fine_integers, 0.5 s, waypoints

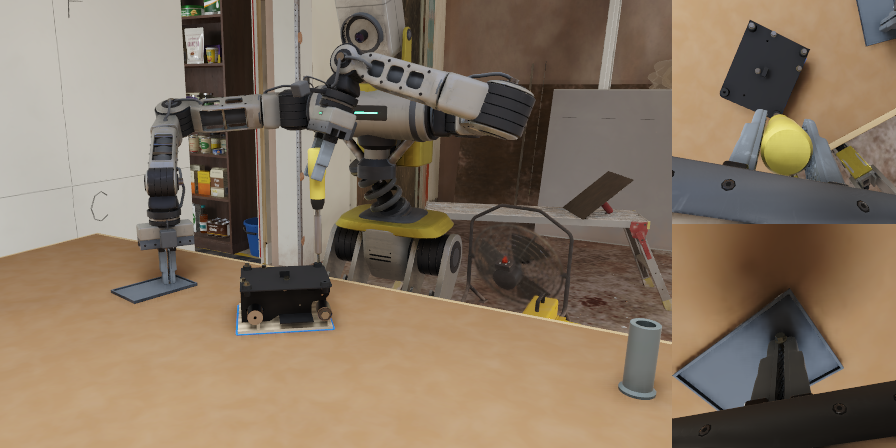R 429 -304 15, 0 0 -100, -82 57 0, 4. L 374 35 262, 26 -22 -94, -65 -76 0, 34. Base. Camera 1280 602 418, -84 -48 -23, -50 87 0
42859,-30415,1504,-14484,27830,49,354,37387,3495,26242,27960,-10249,4961,3430,0,0,0

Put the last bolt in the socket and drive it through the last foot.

42850,-30413,1407,-14479,27826,66,1,37413,3463,25885,27960,-10247,4964,2430,-14,3,4
